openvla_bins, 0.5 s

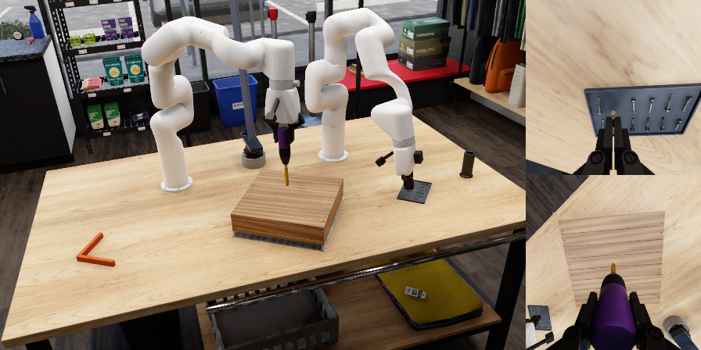R 65 -123 1485, 5 91 42, -91 -13 39, 36. L 517 27 1709, 23 90 38, 50 -44 75, 2. Camera 946, -6 -87 -49

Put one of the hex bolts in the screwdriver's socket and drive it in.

132 126 119 121 66 68 0 74 83 83 123 82 159 1
